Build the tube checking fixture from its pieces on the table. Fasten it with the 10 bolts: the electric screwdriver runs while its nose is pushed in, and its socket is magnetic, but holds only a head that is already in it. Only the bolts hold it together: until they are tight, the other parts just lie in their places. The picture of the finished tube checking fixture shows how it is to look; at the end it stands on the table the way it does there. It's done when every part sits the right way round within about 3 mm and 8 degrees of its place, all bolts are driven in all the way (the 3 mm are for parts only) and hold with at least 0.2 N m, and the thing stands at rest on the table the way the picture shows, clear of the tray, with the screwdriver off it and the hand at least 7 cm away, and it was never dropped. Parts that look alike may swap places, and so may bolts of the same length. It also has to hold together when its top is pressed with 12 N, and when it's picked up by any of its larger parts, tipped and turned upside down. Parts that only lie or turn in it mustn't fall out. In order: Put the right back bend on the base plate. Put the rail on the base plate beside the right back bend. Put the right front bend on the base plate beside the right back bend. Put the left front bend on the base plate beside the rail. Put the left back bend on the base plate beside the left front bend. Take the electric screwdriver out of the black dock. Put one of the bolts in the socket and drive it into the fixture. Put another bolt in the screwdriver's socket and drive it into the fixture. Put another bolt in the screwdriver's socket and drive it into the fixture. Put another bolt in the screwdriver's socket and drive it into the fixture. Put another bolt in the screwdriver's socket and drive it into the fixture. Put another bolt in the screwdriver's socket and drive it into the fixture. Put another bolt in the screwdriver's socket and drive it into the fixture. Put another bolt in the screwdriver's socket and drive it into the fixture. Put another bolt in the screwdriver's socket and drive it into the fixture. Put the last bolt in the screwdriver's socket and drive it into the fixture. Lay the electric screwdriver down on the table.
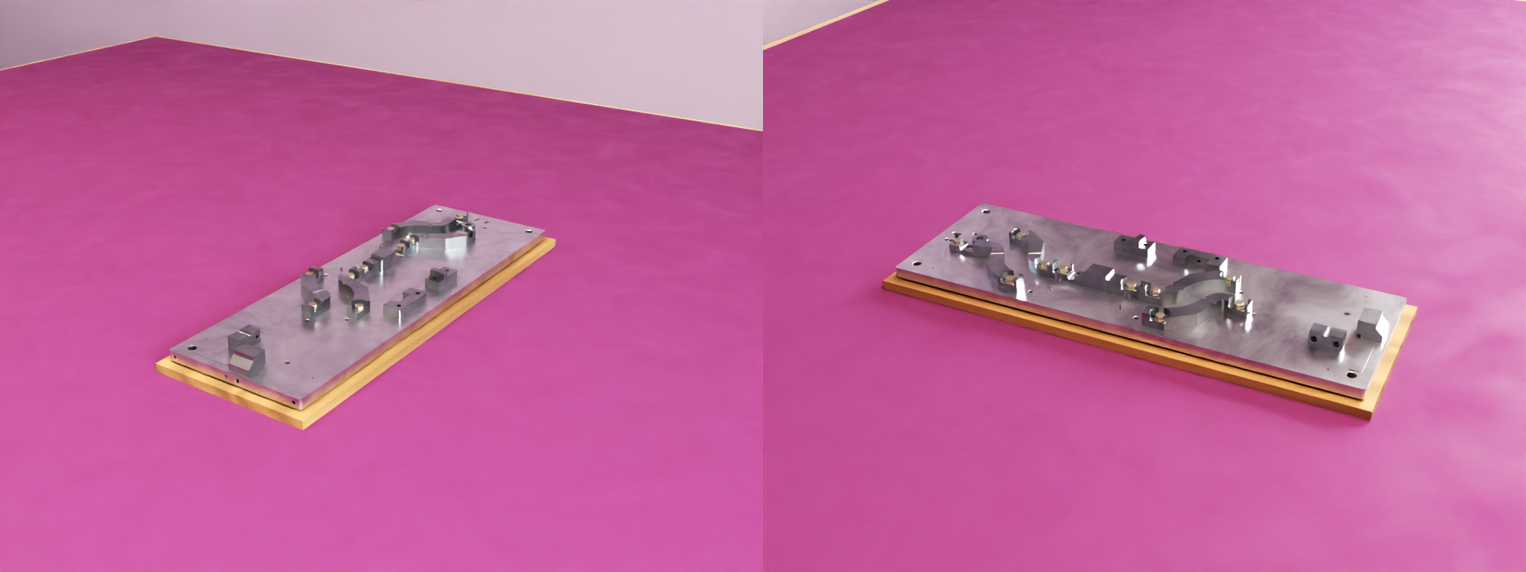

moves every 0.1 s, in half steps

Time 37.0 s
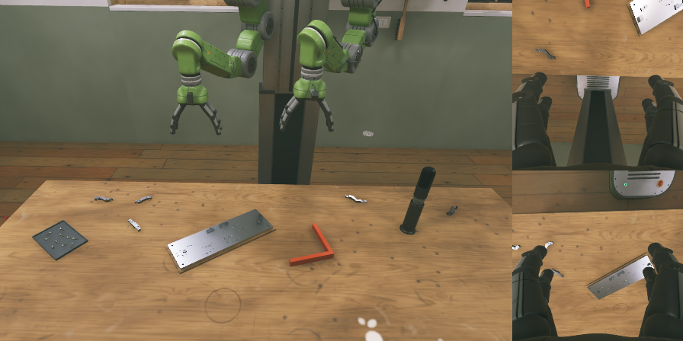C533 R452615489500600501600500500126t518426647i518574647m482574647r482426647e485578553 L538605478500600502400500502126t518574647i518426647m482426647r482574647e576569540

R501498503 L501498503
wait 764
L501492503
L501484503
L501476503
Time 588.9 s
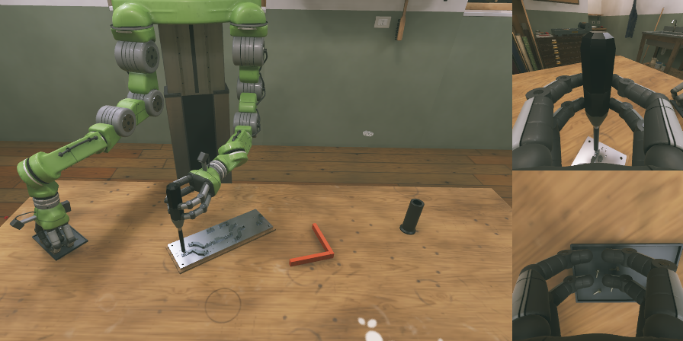C533 R354676417492599488418500557009t518487631i518512631m482513630r482487631e383612497 L449630408448514416415502553027t519521646i518478646m482478646r482521646e490633538

R504508502500490500500
R504508502500492500500 L501496503500500500500
R502504501
hold
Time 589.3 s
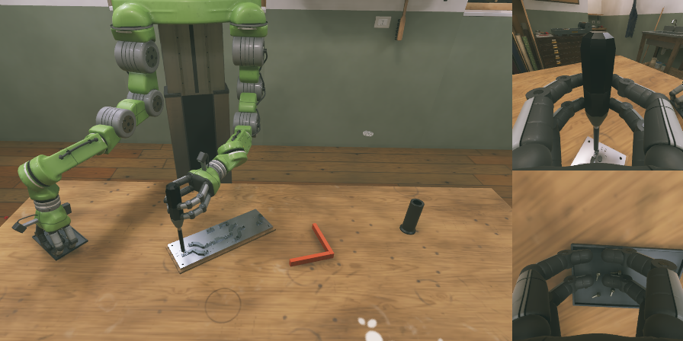C533 R354678416493599488415500552009t518487631i518512631m482513630r482487631e383613496 L449630408448514416415502553027t519521646i518478646m482478646r482521646e490633538

R501500503
Rt500501500i500499500m500499500r500501500
Rt500505500i500495500m500495500r500505500
Rr500505500
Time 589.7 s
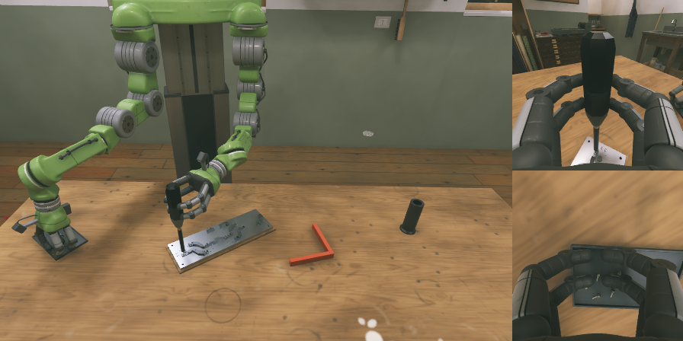C533 R354679416493599488415500552007t518489631i518511631m482512630r482488631e383613496 L449630408448514416415502553027t519521646i518478646m482478646r482521646e490633538

Rt500505500i500495500m500495500r500505500
Rt500504500i500495500m500495500r500505500
Rt500500499i500499500m500499500r500501500
Rt500502498i500495498m500496498r500504498
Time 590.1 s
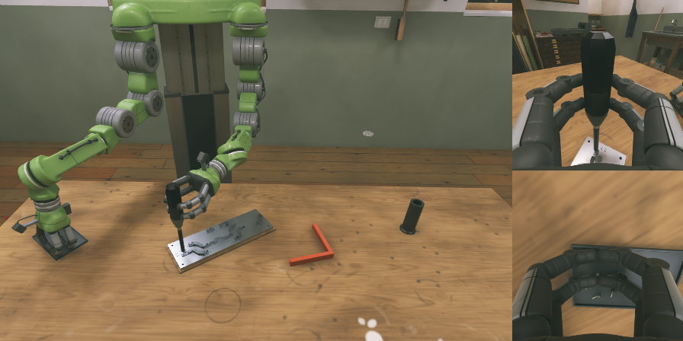C533 R354679416493599488415500552000t518493631i518507631m482507631r482493631e383613496 L449630408448514416415502553027t519521646i518478646m482478646r482521646e490633538

Ri500496497
Ri500495497r500504497
R501496503m500496498r500504498
R501492503
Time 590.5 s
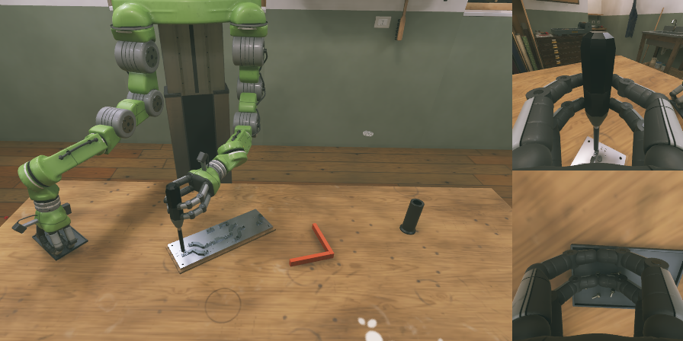C533 R354679416493599488415500552000t518493630i518506630m482507631r482493630e383613496 L449630408448514416415502553027t519521646i518478646m482478646r482521646e490633538

R501490503
R501486503
R499486502
R500488500
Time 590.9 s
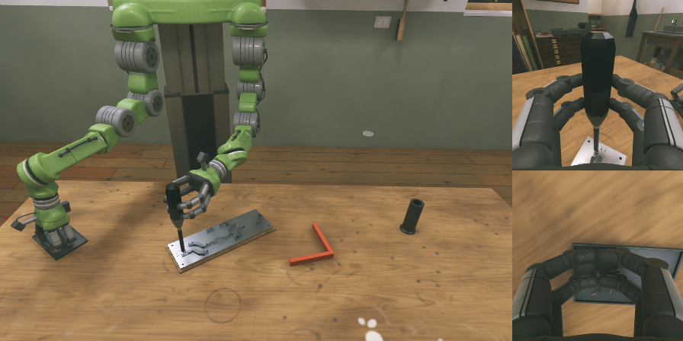C533 R354677416493599488415500552000t518493630i518505630m482507631r482493631e383612496 L449630408448514416415502553027t519521646i518478646m482478646r482521646e490633538

hold
R501496503
hold
hold
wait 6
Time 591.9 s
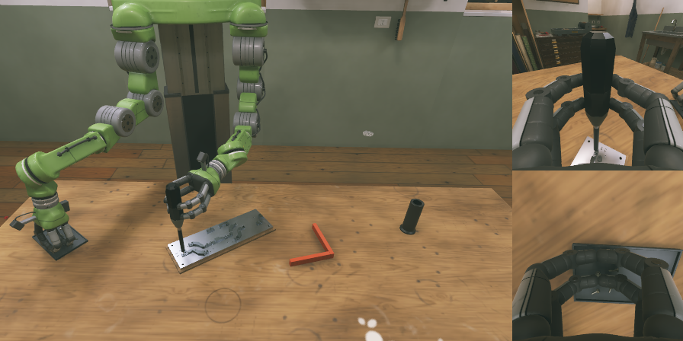C533 R353676416493599488415500552000t518493630i518505630m482507631r482493631e383612496 L449630408448514416415502553027t519521646i518478646m482478646r482521646e490633538

hold
hold
hold
hold
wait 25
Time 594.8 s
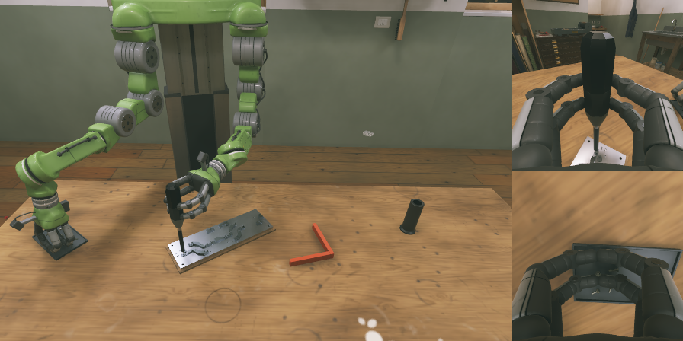C533 R353676416493599488415500552000t518493630i518505630m482507631r482493631e383612496 L449630408448514416415502553027t519521646i518478646m482478646r482521646e490633538

hold
hold
hold
hold
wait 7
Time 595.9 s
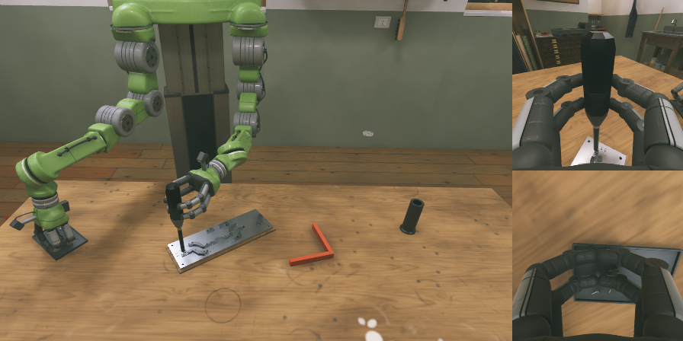C533 R353676416493599488415500552000t518493630i518505630m482507631r482493631e383612496 L449630408448514416415502553027t519521646i518478646m482478646r482521646e490633538

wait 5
Lr501458476
Lr501458476
Li501544474r501458476
Li501544474r501458476
Li501544474r501458476
Li501544474m501543475r501458476
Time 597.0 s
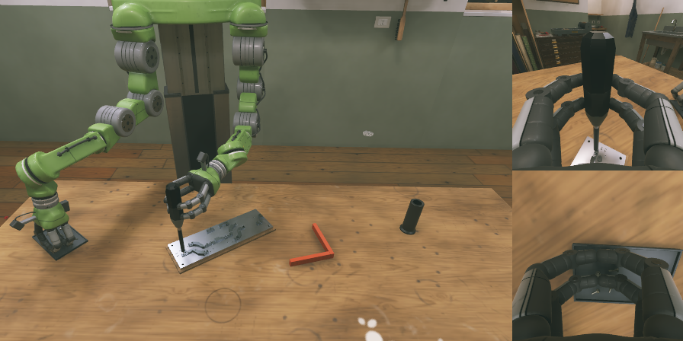C533 R353676416493599488415500552000t518493630i518505630m482507631r482493631e383612496 L449630408448514416415502553027t519521646i518478646m482478646r482521646e490633538

Li501544474m501543475r501458476
Li501544474m501543475r501458476
Li501544474m501543475r501458476
Li501544474m501543475r501458476
Li501544474m501543475r501458476
Li501544474m501543475r501458476
Li501544474m501543475r501458476
Li501544474m501543475r501458476
Li501544474m501543475r501458476
Li501544474m501543475r501458476
L501498503i501544474m501543475r501458476
L501500503i501544474m501543475r501458476
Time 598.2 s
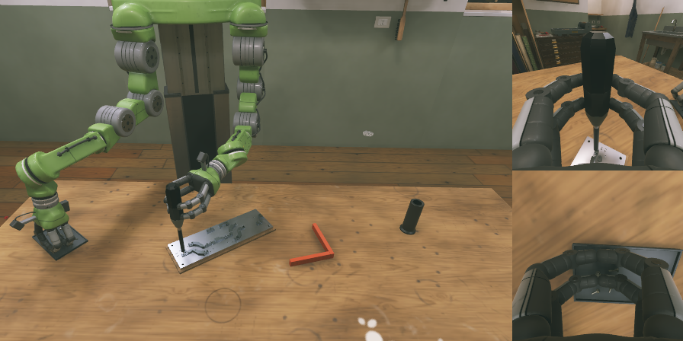C533 R353676416493599488415500552000t518493630i518505630m482507631r482493631e383612496 L449630408448514416415502553027t519521646i518478646m482478646r482521646e490633538

L499504502i501544474m501543475r501458476
L499508502i501544474m501543475r501458476
L501508503i501544474m501543475r501458476
L501506503500500500500i501544474m501543475r501458476
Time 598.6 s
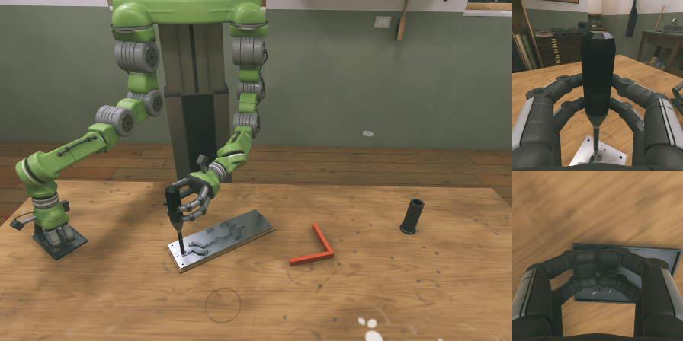C533 R353676416493599488415500552000t518493630i518505630m482507631r482493631e383612496 L449632408448514416415502553027t519521646i518478646m482478646r482521646e489634538

L501504503i501544474m501543475r501458476
L503504503i501544474m501543475r501458476
Li501544474m501543475r501458476
Lt499471486i501544474m501543475r501458476
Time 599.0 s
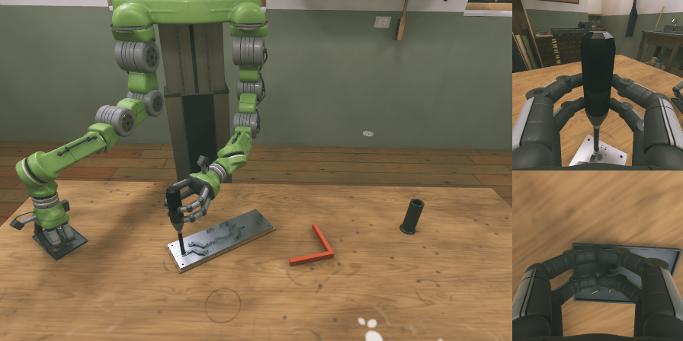C533 R353676416493599488415500552000t518493630i518505630m482507631r482493631e383612496 L449632408448514416415502553027t519521646i518478646m482478646r482521646e490634538

Li501544474m501543475r501458476
Li501544474m501543475r501458476
Lt500471486i501544474m501543475r501458476
Li501544474m501543475r501458476
Li501544474m501543475r501458476
Li501544474m501543475r501458476
Li501544474m501543475r501458476
Li501544474m501543475r501458476
Li501544474m501543475r501458476
Li501544474m501543475r501458476
Li501544474m501543475r501458476
Li501544474m501543475r501458476
Li501544474m501543475r501458476
Li501544474m501543475r501458476
Li501544474m501543475r501458476
Li501544474m501543475r501458476
Li501544474m501543475r501458476
Li501544474m501543475r501458476
Li501544474m501543475r501458476
Li501544474m501543475r501458476
Li501544474m501543475r501458476
Li501544474m501543475r501458476
Li501544474m501543475r501458476
Li501544474r501458476
Li501544474r501458476
Li501544474r501458476
R504492502 L501504503i501544474r501458476
R504486502 L501508503i501544474r501458476
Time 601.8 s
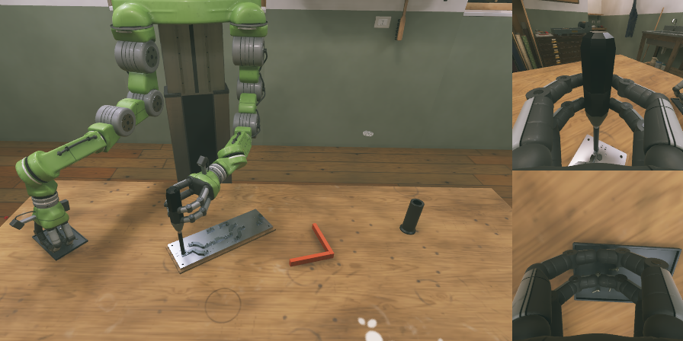C533 R354675416493599487415500552000t518493630i518505630m482507631r482493631e383611496 L449633408448514416415502553027t518521646i518478646m482478646r482521646e490634538

R505482502500498500500 L500510504i501544474r501458476
R507480503500494500500 L500510504r501458476
R511480505500488500500 L501512503
R517480506502484501500 L501512503
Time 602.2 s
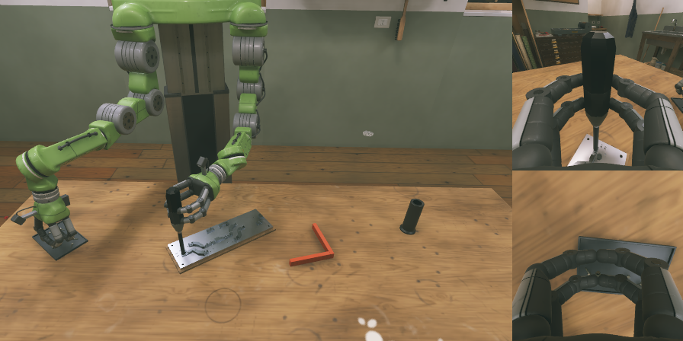C533 R355671417494599487411500547000t518493630i518505630m482507631r482493631e383610497 L449633408448513416415502553027t518521646i518478646m482478646r482521646e489635538

R522482505502478501500
R527486508503472499500e507506503 L501510503
R531490510503468499500
R533496510504466500500 L501510503
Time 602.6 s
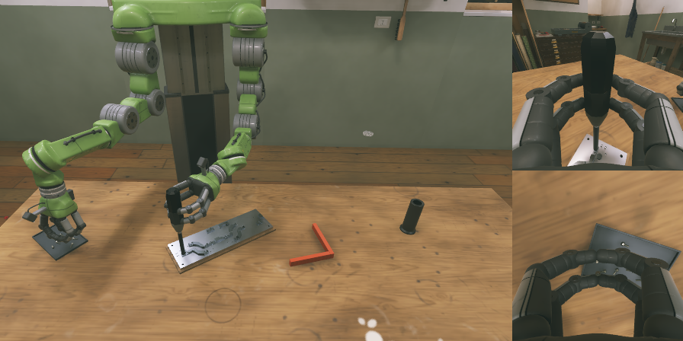C533 R361669418496599488404499526000t518493630i518505630m482507631r482493631e385611499 L449634408448513416415502553027t518521646i518478646m482478645r482521646e489635538

R535498509504466500500
R538498508503466499500
R538500508503464499500 L501510503
R535500509503464499500
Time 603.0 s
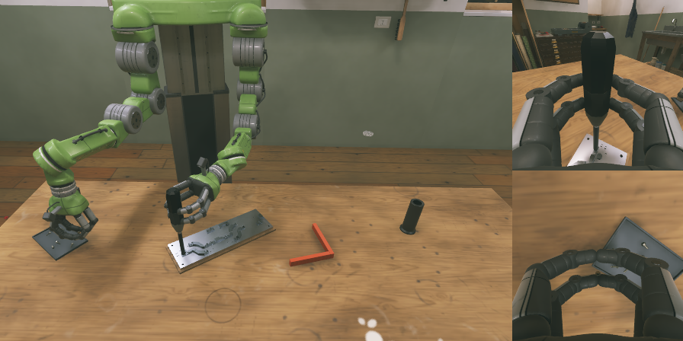C533 R369669420499599489400499500000t518493630i518505630m482507631r482493631e388612501 L449634408448513416415502553027t518521646i518478646m482478646r482521646e489635538

R535500509503464499500
R535500509502464501500 L501510503
R533500510502466501500
R535498509501466498500 L501510503
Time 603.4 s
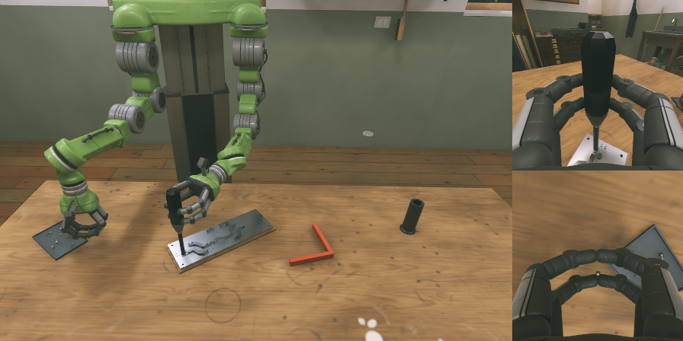C533 R376669421501600490404499473000t518493630i518505630m482507631r482493631e390613503 L449634408448513416415502553027t518521646i518478646m482478646r482521646e489635538

R535498509501464498500
R535498509501464498500 L501510503
R535498509501464498500
R535500509501464498500 L501510503
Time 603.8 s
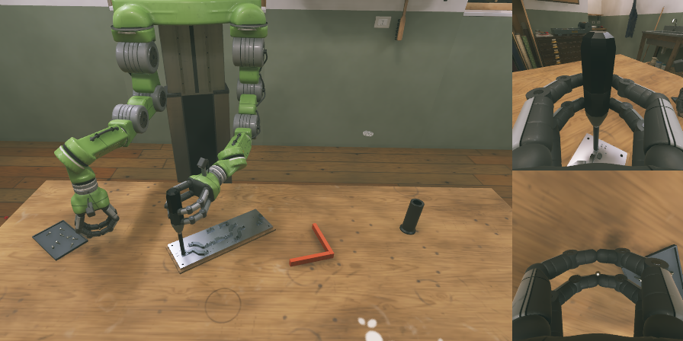C533 R384669422505600492414500448000t518493630i518505630m482507631r482493631e392613504 L449634408448513416415502553027t518521646i518478646m482478646r482521646e489636538

R535498509501464498500
R533498509501466498500 L500510500
R533500509499466497500
R533504509499466497500 L501510503
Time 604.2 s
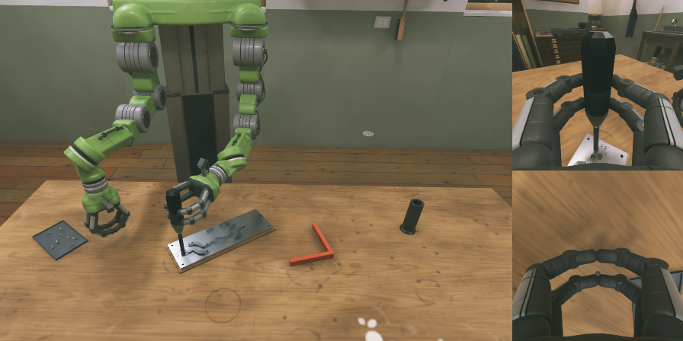C533 R392669424508599493431500428000t518493630i518505630m482507631r482493631e394614506 L449634408448513416415502553027t518521646i518478646m482478645r482521646e489636537

R531508510500470500500
R527514508500474500500 L501510503
R522522505499480497500
R517526506499484497500
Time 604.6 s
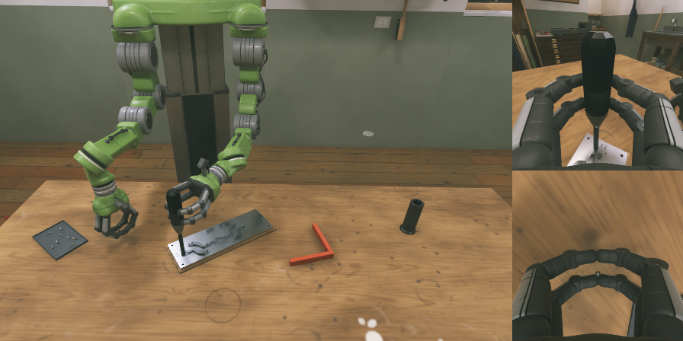C533 R397673425510599494445501416000t518493630i518505630m482507631r482493631e395616507 L449634408448513416415502553027t518521646i518478646m482478645r482521646e489636538

R512526503498490499500e504520502 L501510503
R505526502500494500500 Le500496500
R501522503500498500500 Lt500469485i500542476m500540477r500456474
R500514500 Li500541477
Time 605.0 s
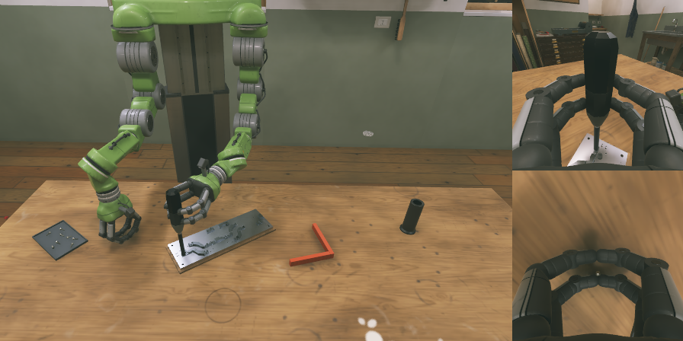C533 R399678425510599495449500414000t518493630i518505630m482507631r482493631e395618507 L449634408448513416415502553027t518522647i518479645m482480644r482522647e489635538

R499510502 Lm500540478
R500504500
hold
hold
Rt500501499i500499499m500498498r500502498
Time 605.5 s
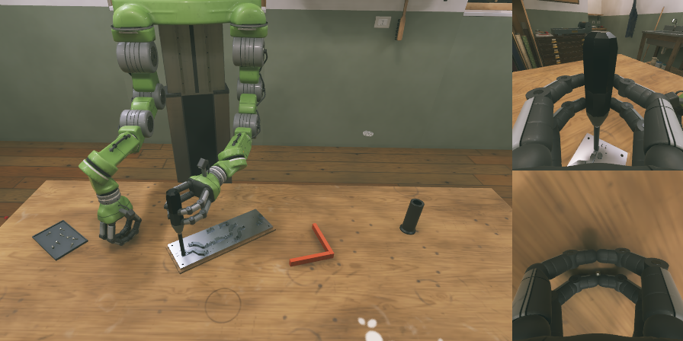C533 R398679425510599494448500414000t518493630i518505630m482507631r482493631e395619508 L449634408448513416415502553027t518522647i518479645m482479645r482522646e490635538

Rt500497500i500504500m500503499r500497499
Rt500494500i500507500m500506500r500494500
Ri500507501m500507501r500493501 Lt500469484
Ri500505501m500505501r500495501
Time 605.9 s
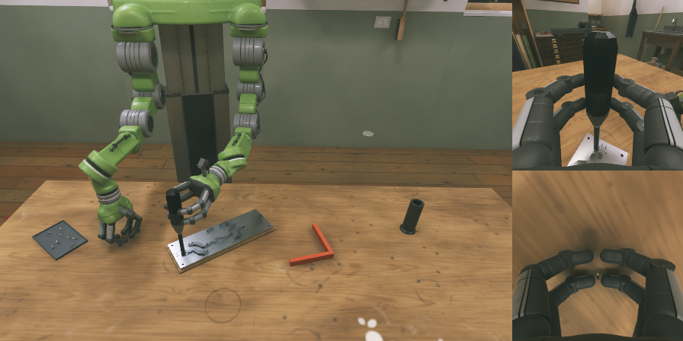C533 R398679425510599494448500414008t518488630i518512630m482512630r482488630e395619508 L449634408448513416415502553027t518522647i518479645m482479645r482522646e490635538

hold
Ri500501500
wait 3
Lr500456473
hold
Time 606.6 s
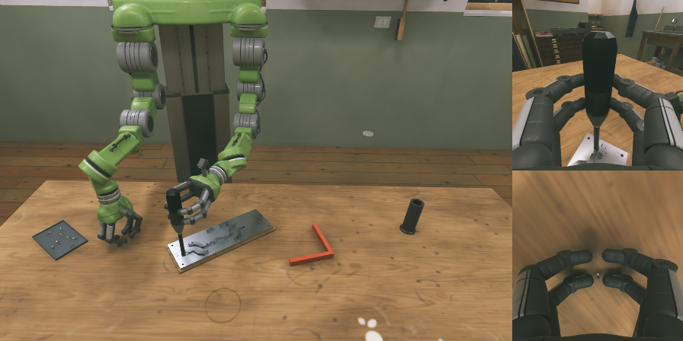C533 R398679425510599494448500414010t518487630i518513631m482514631r482487631e395619508 L449634408448513416415502553027t518522646i518479645m482479645r482522646e490635538

hold
hold
Lr500457474
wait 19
Lr500456473
hold
hold
hold
Lt500469484
hold
Lm500540478
hold
hold
hold
hold
hold
hold
hold
hold
hold
hold
hold
hold
hold
hold
Li500542477
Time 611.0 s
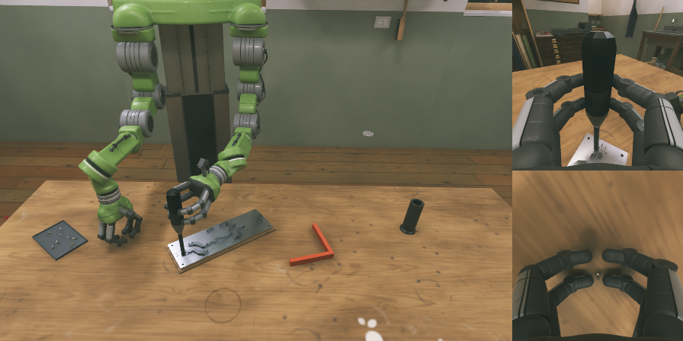C533 R398679425510599494448500414010t518487630i518513631m482514631r482487631e395619508 L449634408448513416415502553027t518521646i518478646m482479645r482521646e490635538

hold
hold
hold
Lm500541478
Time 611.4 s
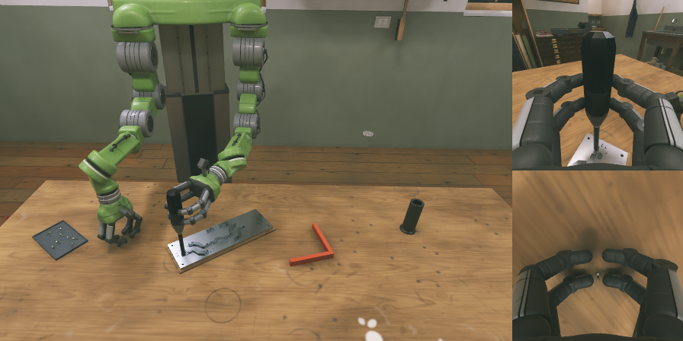C533 R398679425510599494448500414010t518487630i518513631m482514631r482487631e395619508 L449634408448513416415502553027t518521646i518478646m482478645r482521646e490635538

hold
Li500543476
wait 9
Rt500499500i500501500r500499500
R499496502 L500508504
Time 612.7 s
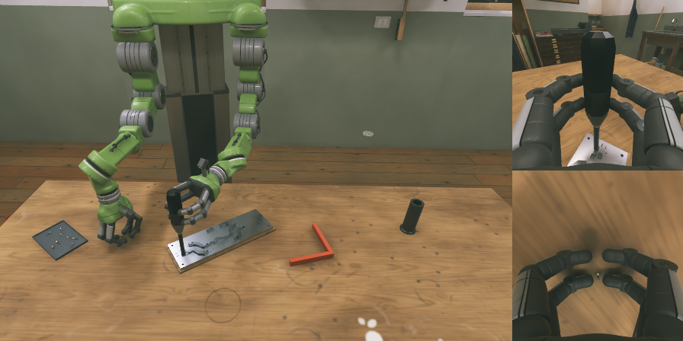C533 R398679425510599494448500414011t518487630i518513631m482514631r482486631e395619508 L449634408448513416415502553027t518521646i518478646m482478645r482521646e490635538

R496494505501500503500 L500504504
R487494509506500507500 L499498502
R480494515508502512500i500499500r500501500e501500494 L499492502
R475496517509502515500 L501484503
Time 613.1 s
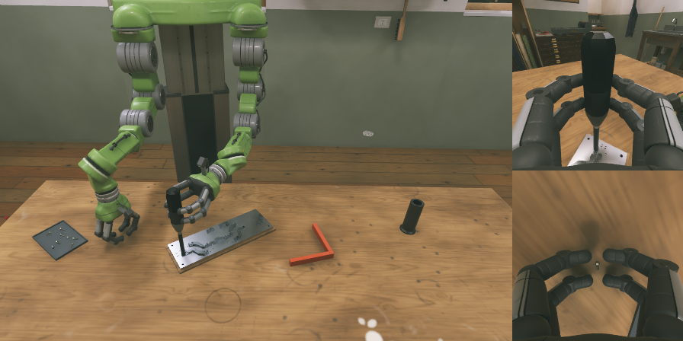C533 R395678427504600498448500415012t518486630i518514631m482514631r482486631e396619507 L449633408448514416415502553027t518521646i518478646m482478646r482521646e489634538

R474502519509500515500t500501501m500499500 L500476504
R480504515508500510500t500502499i500497498m500497498r500503498 L501462503
R491506511504502506500t500501500i500499500m500499500r500501500 L501450503m500542477
R497506507 L500456504r500457473
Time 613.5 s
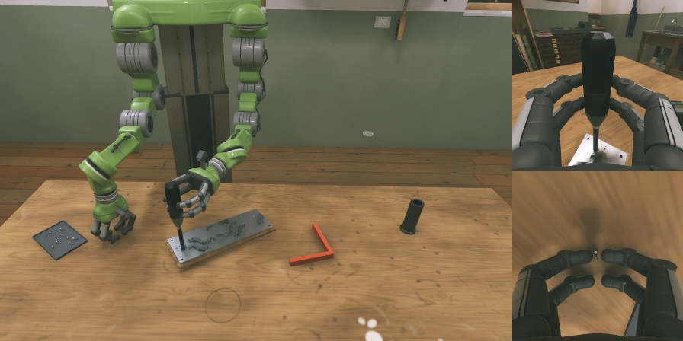C533 R391680430497600502447500415008t518487630i518512630m482512630r482488630e396619507 L449627408448515416415502553027t518521646i518478646m482478646r482521646e489633538

R499506506i500501501r500499501 L500468504
L501488503
hold
hold
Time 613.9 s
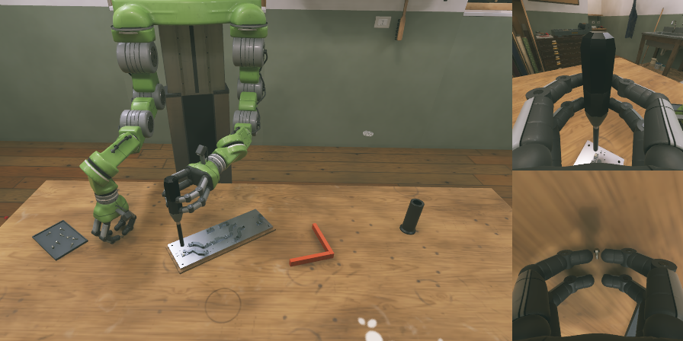C533 R391680430497600502447500415009t518487630i518512630m482512631r482487631e396619507 L449625408448514416415502553027t518521646i518478646m482478646r482521645e489631537

Rt500500501
Ri500501501
Lr500458474
hold
Ri500502501
hold
hold
hold
hold
Rt501499501
hold
hold
Rt500499502
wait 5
Rt499498501
hold
hold
hold
